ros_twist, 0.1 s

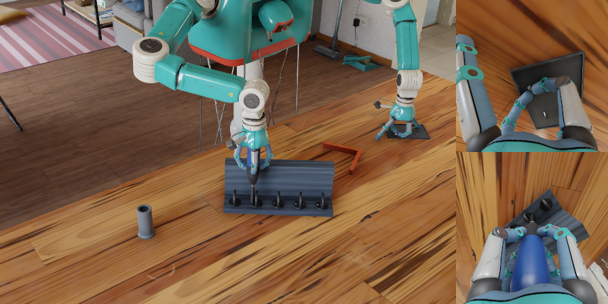R 434 -422 909, 1 0 -100, -75 66 0, 28, tips 0 -20 123, 20 0 122, 0 21 123, -22 0 122. L 500 247 763, 0 0 -100, -96 29 0, 4, tips 0 9 111, 96 0 109, 0 -8 111, -94 0 110. Base. Camera 1240 -1269 1702, -62 57 -54, 68 73 0

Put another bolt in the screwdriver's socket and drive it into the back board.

right_twist: {linear: {x: 0.000, y: 0.000, z: 0.000}, angular: {x: 0.00, y: 0.00, z: 0.00}}
right_gripper: {position: 0.013}
right_thumb: {thumb_x: 0.000, thumb_y: 0.000, thumb_z: 0.000}
right_index: {index_x: 0.000, index_y: 0.000, index_z: 0.000}
right_middle: {middle_x: 0.000, middle_y: 0.000, middle_z: 0.000}
right_ring: {ring_x: 0.000, ring_y: 0.000, ring_z: 0.000}
left_twist: {linear: {x: 0.000, y: 0.000, z: 0.000}, angular: {x: 0.00, y: 0.00, z: 0.00}}
left_gripper: {position: 0.000}
left_thumb: {thumb_x: 0.000, thumb_y: -0.040, thumb_z: 0.000}
left_index: {index_x: 0.000, index_y: 0.000, index_z: 0.000}
left_middle: {middle_x: 0.000, middle_y: 0.040, middle_z: -0.010}
left_ring: {ring_x: 0.000, ring_y: 0.000, ring_z: 0.000}
cmd_vel: {linear: {x: 0.000, y: 0.000}, angular: {z: 0.00}}
